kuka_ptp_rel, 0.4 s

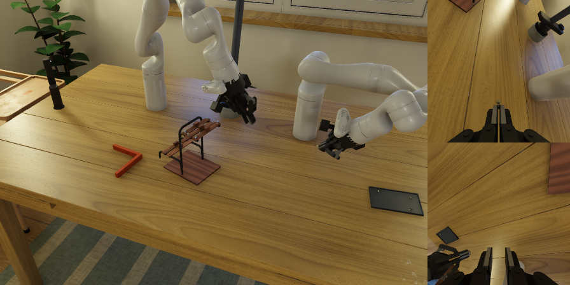R joints 51 36 9 75 -32 63 -57, 386 184 233, -16 39 -91, -45 -84 -29, 18. L joints 101 -88 82 107 42 100 46, 302 424 125, -40 -55 -73, -87 -2 49, 2. Camera 1344 449 814, -77 -30 -57, -36 93 -1

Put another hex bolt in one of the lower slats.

R: PTP_REL {A1 1.26, A2 1.90, A3 -1.39, A4 7.19, A5 -16.64, A6 -11.17, A7 -18.90}
L: PTP_REL {A1 1.45, A2 -2.46, A3 -1.59, A4 0.18, A5 -1.23, A6 0.32, A7 1.91}
L: GRIP(0.2)
